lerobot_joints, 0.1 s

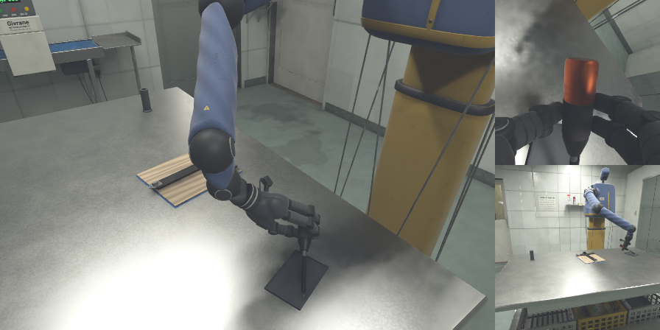R joints 66 9 -108 62 -71 36 15, 593 97 75, -69 31 -66, -32 68 66, 27, tips 0 -26 176, 15 24 177, -15 24 178. Torso joints 947. Base. Camera 1064 524 669, -48 -69 -54, -82 57 0
{"j1.pos": 66.2, "j2.pos": 8.5, "j3.pos": -107.7, "j4.pos": 61.9, "j5.pos": -71.1, "j6.pos": 36.1, "j7.pos": 15.0, "grip.pos": 18, "thumb_x.pos": 0.0, "thumb_y.pos": -25.8, "thumb_z.pos": 175.5, "index_x.pos": 15.2, "index_y.pos": 23.9, "index_z.pos": 177.2, "middle_x.pos": -15.2, "middle_y.pos": 23.9, "middle_z.pos": 177.7, "t1.pos": 947.5, "forward.pos": 0.0, "left.pos": 0.0, "turn_left.pos": 0.0}

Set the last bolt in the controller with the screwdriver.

{"j1.pos": 66.3, "j2.pos": 8.1, "j3.pos": -107.7, "j4.pos": 61.5, "j5.pos": -71.1, "j6.pos": 36.2, "j7.pos": 15.0, "grip.pos": 8, "thumb_x.pos": 0.0, "thumb_y.pos": -6.5, "thumb_z.pos": 168.8, "index_x.pos": 15.2, "index_y.pos": 9.9, "index_z.pos": 172.8, "middle_x.pos": -15.2, "middle_y.pos": 9.0, "middle_z.pos": 172.7, "t1.pos": 947.6, "forward.pos": 0.0, "left.pos": 0.0, "turn_left.pos": 0.0}
